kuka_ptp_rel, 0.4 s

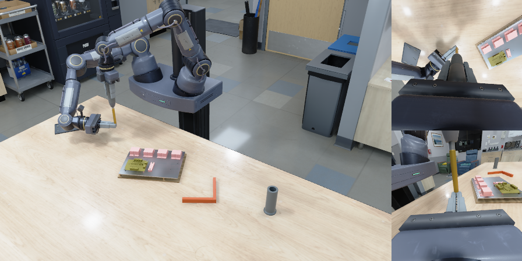R joints 22 88 33 59 14 88 55, 461 0 97, -56 82 -7, 83 56 0, 2. L joints -23 37 11 89 -25 67 34, 459 10 264, 1 -2 -100, 18 98 -2, 31. Torso joints 534. Base. Camera 1390 1195 1007, -67 -51 -54, -60 80 -2

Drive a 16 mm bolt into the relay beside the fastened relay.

R: PTP_REL {A1 0.27, A2 2.08, A3 0.54, A4 -2.10, A5 1.00, A6 2.46, A7 -0.13}
R: GRIP(0.0)
L: GRIP(0.0)
